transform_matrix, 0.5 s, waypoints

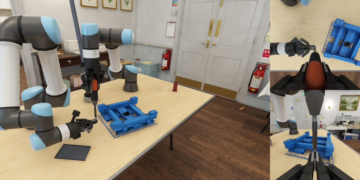R 425 -256 108, 0 100 -9, 100 0 -1, 2. L 425 -238 308, 3 0 -100, 0 100 0, 36. Camera 1106 -685 624, -62 69 -38, 73 68 4
right matrix: 0.006 1.000 -0.004 0.425 0.094 0.004 0.996 -0.256 0.996 -0.006 -0.094 0.108; gripper: 0.002
left matrix: -1.000 0.000 0.027 0.425 0.000 1.000 0.000 -0.238 -0.027 0.000 -1.000 0.308; gripper: 0.036

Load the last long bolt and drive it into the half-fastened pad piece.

right matrix: 0.004 1.000 -0.005 0.425 0.093 0.005 0.996 -0.256 0.996 -0.005 -0.093 0.108; gripper: 0.000
left matrix: -1.000 0.000 0.020 0.425 0.000 1.000 0.000 -0.233 -0.020 0.000 -1.000 0.306; gripper: 0.001
